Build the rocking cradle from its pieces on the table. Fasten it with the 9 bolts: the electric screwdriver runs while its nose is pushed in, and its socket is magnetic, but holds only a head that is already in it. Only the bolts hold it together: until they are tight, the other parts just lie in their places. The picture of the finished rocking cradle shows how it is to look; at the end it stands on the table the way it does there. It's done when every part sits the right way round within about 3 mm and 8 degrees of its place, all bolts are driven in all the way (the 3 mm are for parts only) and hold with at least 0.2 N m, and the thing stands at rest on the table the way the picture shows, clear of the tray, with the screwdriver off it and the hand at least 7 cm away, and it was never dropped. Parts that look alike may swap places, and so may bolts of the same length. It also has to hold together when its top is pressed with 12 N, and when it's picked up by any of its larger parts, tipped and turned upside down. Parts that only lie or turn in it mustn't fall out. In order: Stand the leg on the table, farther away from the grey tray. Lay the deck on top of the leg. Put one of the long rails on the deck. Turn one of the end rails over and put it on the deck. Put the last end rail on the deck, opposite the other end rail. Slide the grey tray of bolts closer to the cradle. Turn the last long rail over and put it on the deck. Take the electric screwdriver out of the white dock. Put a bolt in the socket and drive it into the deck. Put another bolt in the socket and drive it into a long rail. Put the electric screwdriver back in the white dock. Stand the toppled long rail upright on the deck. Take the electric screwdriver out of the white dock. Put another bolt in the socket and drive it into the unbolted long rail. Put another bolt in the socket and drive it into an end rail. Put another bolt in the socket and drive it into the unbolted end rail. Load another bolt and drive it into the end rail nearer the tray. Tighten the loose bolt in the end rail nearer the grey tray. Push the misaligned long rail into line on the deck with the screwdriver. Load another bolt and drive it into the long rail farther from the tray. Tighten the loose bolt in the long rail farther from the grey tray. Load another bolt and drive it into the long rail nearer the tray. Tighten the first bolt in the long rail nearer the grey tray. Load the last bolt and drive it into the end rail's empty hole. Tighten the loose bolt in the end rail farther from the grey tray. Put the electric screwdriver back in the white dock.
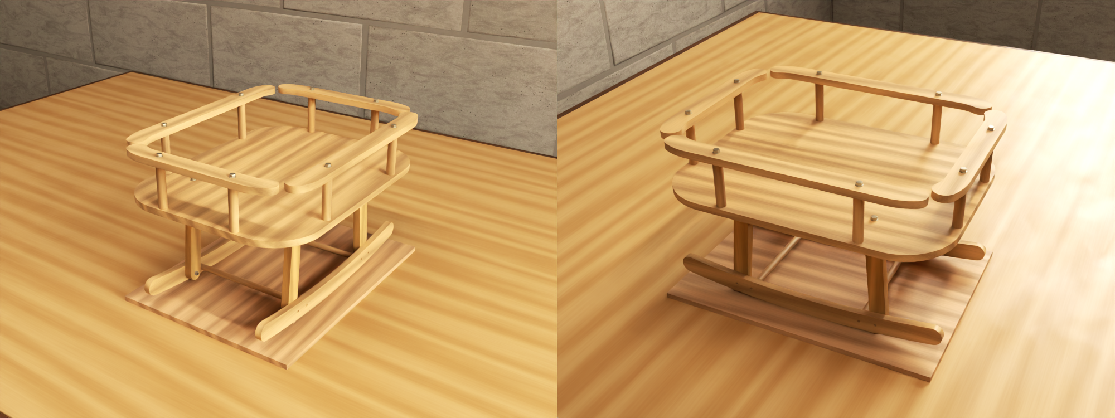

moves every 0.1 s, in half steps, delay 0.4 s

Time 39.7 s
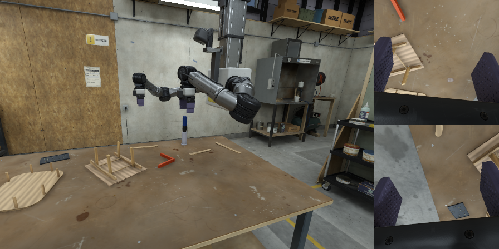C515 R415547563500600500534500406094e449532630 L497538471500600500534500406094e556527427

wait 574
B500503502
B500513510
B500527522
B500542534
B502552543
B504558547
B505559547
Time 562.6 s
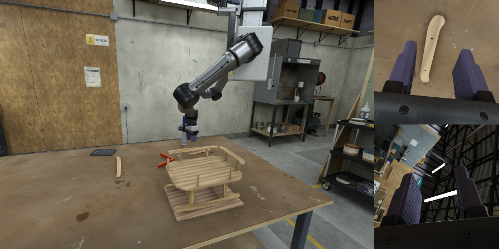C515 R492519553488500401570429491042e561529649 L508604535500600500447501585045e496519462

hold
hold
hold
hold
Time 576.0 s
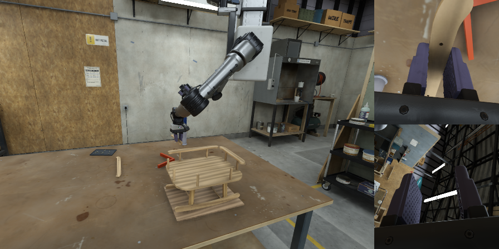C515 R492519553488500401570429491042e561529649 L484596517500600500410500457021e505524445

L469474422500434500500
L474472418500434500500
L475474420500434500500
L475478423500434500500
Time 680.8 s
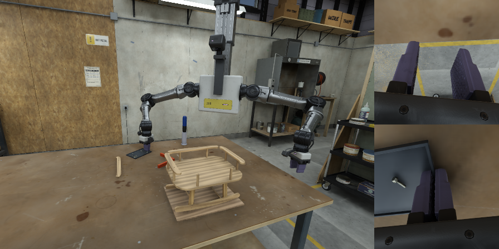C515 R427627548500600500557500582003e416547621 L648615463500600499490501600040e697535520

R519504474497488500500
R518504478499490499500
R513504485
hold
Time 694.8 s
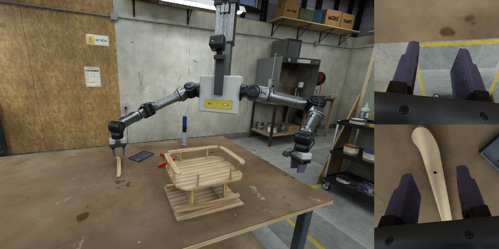C515 R392618506501600500594500535045e423559580 L649614463500600499490501600040e697535520

R504524478
R501522486
R500520494
R500516497
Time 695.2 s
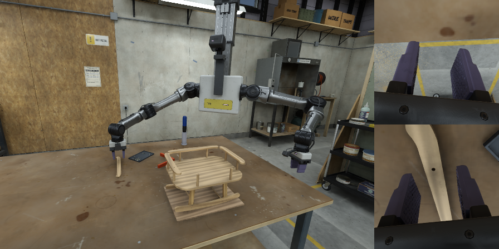C515 R393622502501600500594499535045e425561575 L649614463500600499490501600040e697535520

R500508500
hold
hold
R500500500499500501472
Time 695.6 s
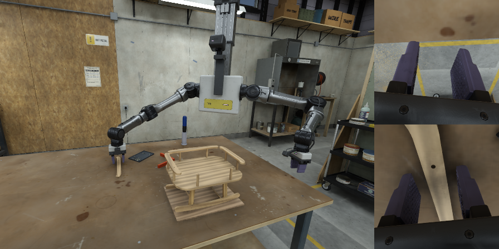C515 R394627498501600500594499535045e428563569 L649614463500600499490501600040e697535520

hold
hold
hold
hold
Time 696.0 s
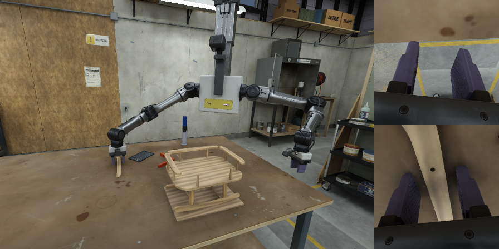C515 R394628498501600500594500535045e429563569 L649614463500600499490501600040e697535520

hold
hold
hold
hold
hold
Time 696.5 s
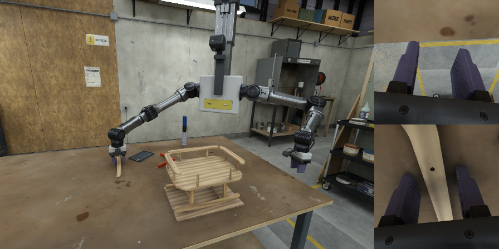C515 R394628498500600499594500535042e429563570 L649614463500600499490501600040e697535520

hold
R500500500500500500495
hold
hold
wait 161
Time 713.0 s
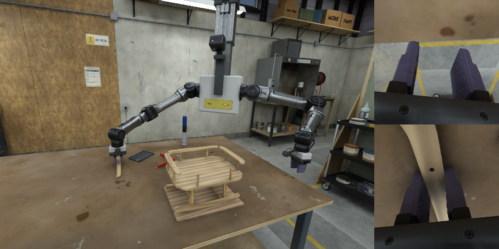C515 R394628498500600499594500535021e429563570 L649614463500600499490501600040e697535520

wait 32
L500500500500500500505
R500488500 L496490501501508504500
R499470499 L491476502504520510500
R506452495499508496500 L474460505503534519500
R520440490498522489500 L454446507505548526500
R536434483495538480500 L437438509504556531500
R552432480497550473500 L429436511501558534500
R566432477498554469500 L423438514496558537500
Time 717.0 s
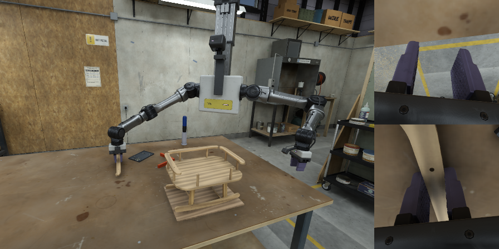C515 R394624498500600499594500535021e428562570 L647611463495600501500499600044e697533520

R573432476501554469500e495496507 L419440515494558538500
R577434478503554468500 L414444516490556539500
R577436478506552468500 L412448516487552539500
R579436479508550468500 L413448515484550539500
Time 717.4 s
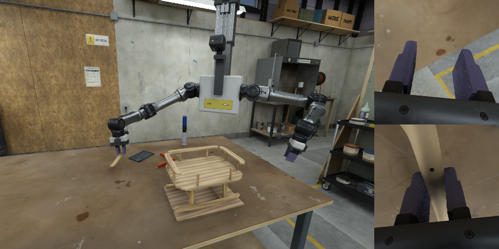C515 R401611495512599495599488510021e426560572 L636599465477597508536501593045e697530520

R580438478508548468500 L412448513483550540500
R579438479510546466500 L409448513480548543500
R577438483514544465500 L407448517477544543500
R577438486516544464500 L409450519474540543500
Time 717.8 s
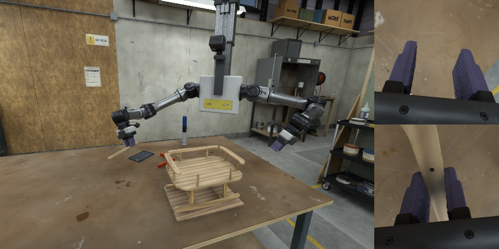C515 R419595489533593487587464467021e425560574 L615586469452586516570526567045e696534518

R580440484517544462500 L410450518474538543500
R581442482520542463500 L412450516473536544500
R578440485523538463500e510508488 L412448516468534545500
R578440488523538463500 L410448518467530547500
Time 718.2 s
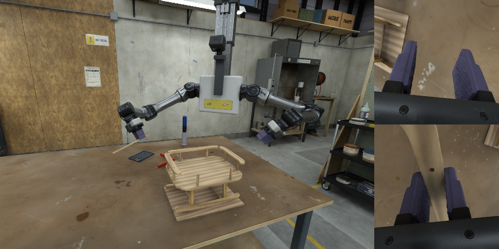C515 R436581485549585481560451437021e427562572 L596575472434572523575557534045e690545513

R578440488524536461500 L410450518467528547500
R580442486529534460500 L412452516464526547500
R581442485530532459500 L412454513463522548500
R581442485530532459500 L412456516461518549500
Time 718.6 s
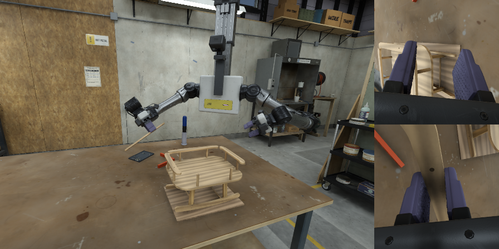C515 R453569482564572475523451416021e429565570 L576564475421553529556583500045e680558507

R581442485531530457500 L409458522460516551500
R581444485534528458500 L410462526458512552500
R583444484536524456500 L413466523460508551500
R586444484537522455500 L427474518466506542500
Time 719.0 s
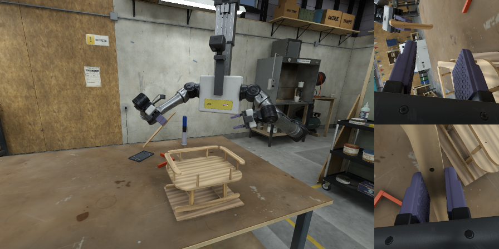C515 R469558479575559471492465407021e433567565 L559555478412535533526592472045e664572501

R587444482539520453500 L447484513472504531500
R586446484542518454500 L470492509482500519500
R581450488543514452500
R565460491537510458500
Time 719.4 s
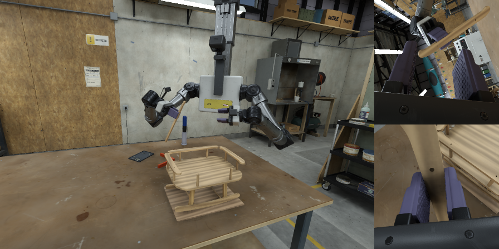C515 R489544475586539467464501407021e439570559 L538546484407508535484580441045e644585500

R548470496527506467500e487480498 L501500499
R536478497521504475500e433430516
R526482498521504478500e422410515
R520488498521504478500e443426509
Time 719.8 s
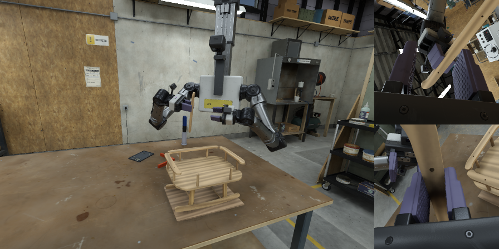C515 R506533472592518465461542418021e447573552 L532544485406500535475570433045e635589502

R523490498519502480500e467448503
R518492499515500484500e483468499
R507496499
hold
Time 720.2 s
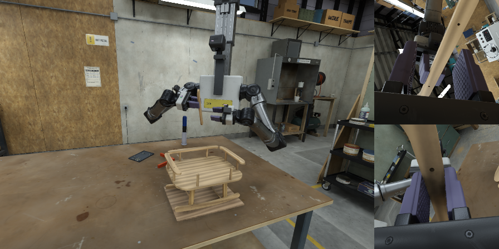C515 R514528472593507464468562428021e438563553 L532544485406500535475571434045e635589502

hold
hold
hold
hold
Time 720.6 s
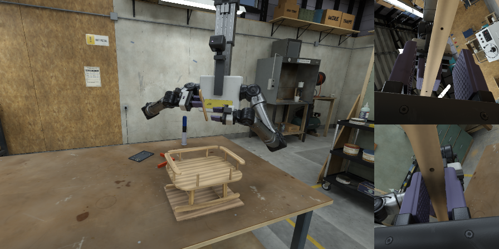C515 R517527471593501464474570434021e434555553 L532544485406500535475571434045e635589502

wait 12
L491500502
L479502503499500499500
L473502506497500497500
L473500509
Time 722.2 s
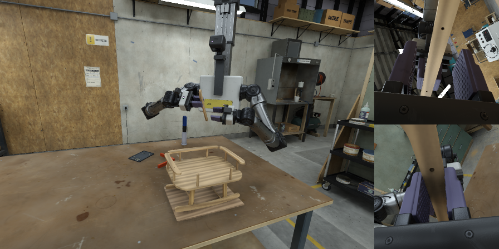C515 R517527471593501464474570434021e434555553 L532544485406500535475571434045e635589502

L476500509
L478502509
L480502508
L481500506
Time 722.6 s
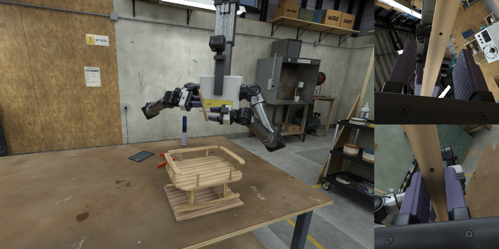C515 R517527471593501464474570434021e434555553 L528544486406502535476570433045e632589501

L489500502
L496500501
hold
L500500500500500500472
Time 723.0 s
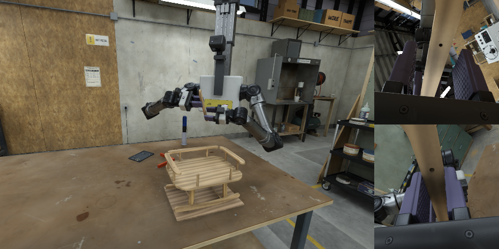C515 R517527471593501464474570434021e434555553 L523544488407502535476570433045e628589500

L500500500
hold
hold
hold
hold
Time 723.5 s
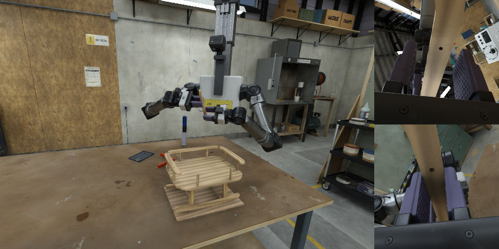C515 R517527471593501464474570434021e434555553 L522544488406502535476570433045e627589500

hold
hold
L500500500500500500495
hold
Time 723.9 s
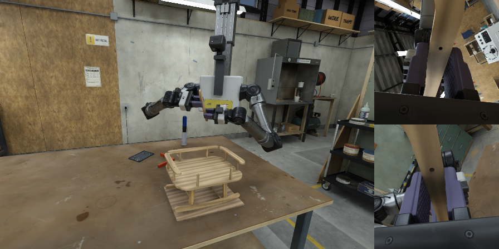C515 R517527471593501465474570434021e434555553 L522544488406502535476570433021e627589500

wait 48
R500500500500502500521
hold
hold
hold
hold
hold
hold
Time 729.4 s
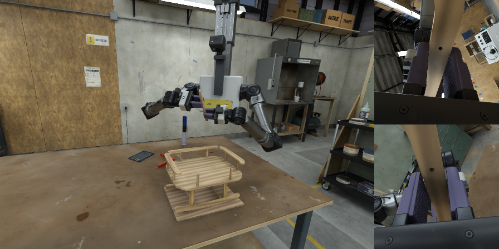C515 R517527471593501464474570434030e434555553 L522545488407502535476570433021e627589500

R490500504e493494507
R478502509e482486516
R464500514
R455500519
R460500518 L509500498
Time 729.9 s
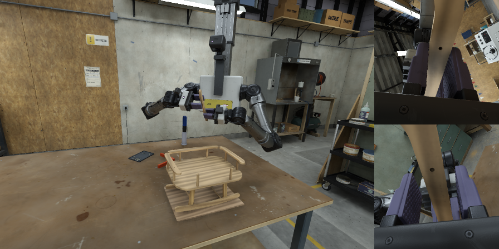C515 R517527471593501464474570434042e434555553 L522545488406502535476570433021e627589500

R470500514 L519500494
R483498508e491494514 L523500490
L520500490
L513500493
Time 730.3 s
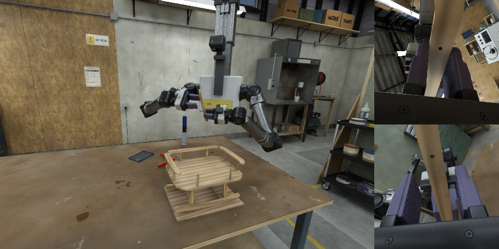C515 R510527474593501463473570434042e429554559 L522545488406502535476570433021e627589500

hold
hold
hold
hold
